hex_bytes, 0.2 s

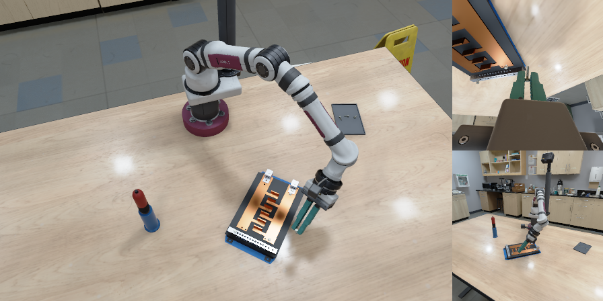R 179 885 378, -39 82 -43, 67 -7 -74, 8. Camera 972, -2 81 59, 100 2 0

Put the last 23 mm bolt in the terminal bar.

6AA7B09308C26BF838FF3
